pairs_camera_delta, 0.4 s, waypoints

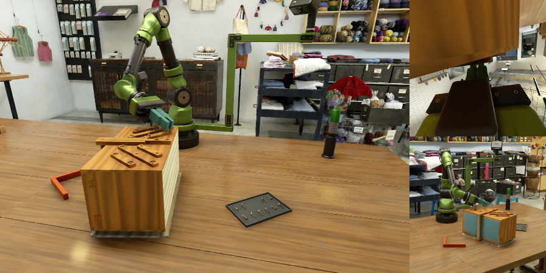R -108 -37 715, 70 54 -46, 64 -20 74, 6. Camera 400, 1 -95 -33

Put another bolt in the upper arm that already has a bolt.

position x=+2 y=-9 z=-3 grip=+15
